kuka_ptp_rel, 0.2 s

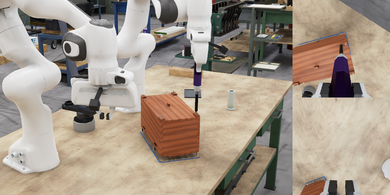R joints 4 -26 -18 149 -9 56 66, 440 -460 299, 0 0 -100, -96 -29 0, 11. L joints 22 13 17 98 -4 70 -112, 560 -14 364, 0 0 -100, 47 -88 0, 29. Camera 1131 -1455 757, -46 83 -32, 88 48 -1

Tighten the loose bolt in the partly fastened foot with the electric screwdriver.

L: PTP_REL {A1 -0.02, A2 0.05, A3 -0.02, A4 0.12, A5 -0.02, A6 -0.16, A7 -0.03}
L: GRIP(17.6)
